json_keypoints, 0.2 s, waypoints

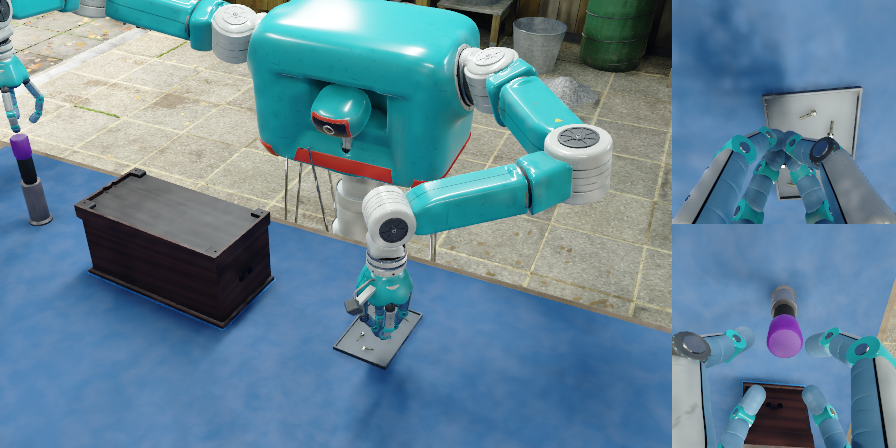R 432 -537 230, 0 1 -100, -73 68 1, 54, tips 0 -37 123, 30 0 122, 0 30 122, -30 0 122. L 489 248 60, 0 0 -100, 59 -81 0, 0, tips 0 5 124, 7 0 124, 0 -5 124, -6 0 124. Base. Camera 1286 546 837, -75 -36 -56, -43 90 0
{"right": {"points": [432.9, -537.9, 349.8, 459.3, -562.4, 229.5, 405.3, -511.9, 230.1], "thumb": [0.0, -37.4, 122.7], "index": [29.9, 0.0, 122.0], "middle": [0.0, 29.8, 121.7], "ring": [-30.0, 0.0, 121.8]}, "left": {"points": [488.8, 247.5, 180.2, 494.9, 239.5, 60.2, 483.2, 255.7, 60.2], "thumb": [0.0, 5.0, 124.2], "index": [6.8, 0.0, 124.0], "middle": [0.0, -4.7, 123.7], "ring": [-5.9, 0.0, 123.7]}, "base": [0.0, 0.0, 0.000]}

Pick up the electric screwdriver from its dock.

{"right": {"points": [433.4, -539.6, 344.6, 460.9, -566.3, 224.7, 405.6, -513.5, 224.6], "thumb": [0.0, -37.0, 123.0], "index": [37.0, 0.0, 123.6], "middle": [0.0, 36.7, 123.3], "ring": [-37.1, 0.0, 123.4]}, "left": {"thumb": [0.0, -12.4, 112.6], "index": [-17.3, 0.0, 107.4], "middle": [0.0, 17.5, 107.0], "ring": [17.1, 0.0, 107.2]}, "base": [0.1, 0.0, 0.000]}
